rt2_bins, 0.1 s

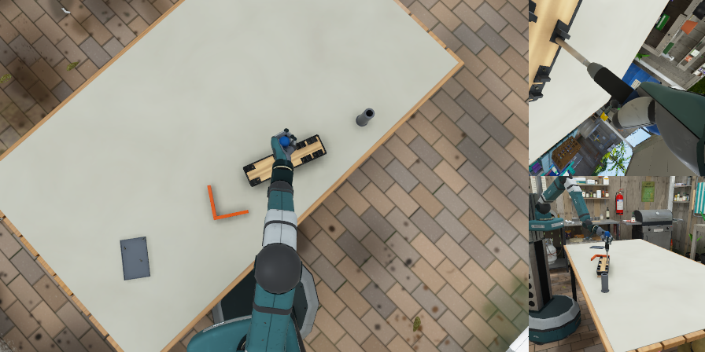R 675 -255 217, 51 -82 -27, 79 57 -24, 0, tips 36 63 103, 19 35 71, 6 36 69. Base. Camera 432 -86 1386, 11 -3 -99, -22 -98 1

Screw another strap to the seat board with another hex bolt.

0 127 130 128 128 128 128 255 128 128 128 128 128 128 128 128 128 128 128 128
